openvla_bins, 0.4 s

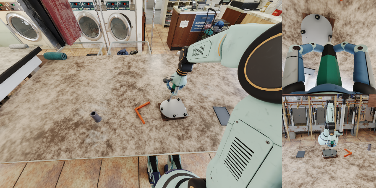R 215 -19 626, -4 63 77, 23 -75 62, 29, tips 0 -23 132, 19 9 132, -19 12 131. Base. Camera 639, 0 -62 -78

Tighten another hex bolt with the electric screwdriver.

128 133 134 128 128 128 25 128 128 128 128 129 129 128 128 128 128 128 128
